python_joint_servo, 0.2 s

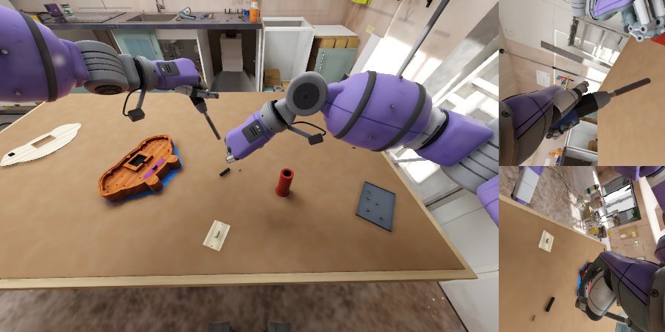R joints 105 37 -77 106 97 -55 -76, 491 30 934, 47 29 -83, -60 80 -6, 0, tips 18 40 107, 19 52 109, 6 45 63, -10 43 56. L joints 152 46 -140 97 57 7 13, 657 148 1019, 68 -10 -73, -24 91 -35, 0, tips 64 -96 78, 21 -39 82, 5 -35 74, -11 -29 59. Torso joints 383. Base. Head 0 50. Camera 178 0 1258, 64 0 -76, 0 -100 0
right.servo_j([1.829, 0.638, -1.345, 1.855, 1.697, -0.955, -1.327])
right.gripper.move(0.000)
right.move_thumb(0.018, 0.040, 0.107)
right.move_index(0.019, 0.052, 0.109)
right.move_middle(0.006, 0.045, 0.063)
right.move_ring(-0.010, 0.043, 0.056)
left.servo_j([2.661, 0.798, -2.440, 1.691, 0.988, 0.119, 0.222])
left.gripper.move(0.000)
left.move_thumb(0.064, -0.096, 0.078)
left.move_index(0.021, -0.039, 0.082)
left.move_middle(0.005, -0.035, 0.074)
left.move_ring(-0.011, -0.029, 0.059)
torso.move(0.383)
base.move(0.000, 0.000, 0.000)
head.move(0.000, 0.871)

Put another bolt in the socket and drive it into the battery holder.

right.servo_j([1.847, 0.640, -1.336, 1.863, 1.702, -0.965, -1.314])
right.move_thumb(0.020, 0.054, 0.099)
right.move_index(0.023, 0.036, 0.095)
right.move_ring(-0.010, 0.042, 0.056)
left.servo_j([2.666, 0.683, -2.468, 1.587, 0.831, 0.294, 0.514])
left.move_thumb(0.064, -0.096, 0.080)
left.move_index(0.021, -0.039, 0.076)
left.move_middle(0.005, -0.036, 0.069)
left.move_ring(-0.011, -0.032, 0.055)
torso.move(0.376)
